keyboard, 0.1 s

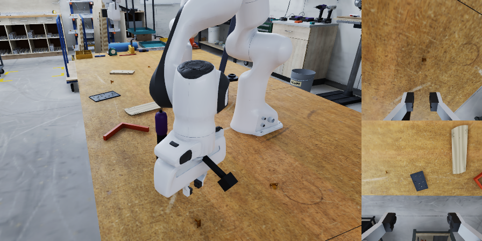R -334 139 1376, 0 100 0, 37 1 -93, 80. L 28 401 476, 0 100 0, -71 0 -71, 24. Camera 509, 0 44 90, 100 0 0

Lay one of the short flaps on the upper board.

L> d5 f12 s8 e1
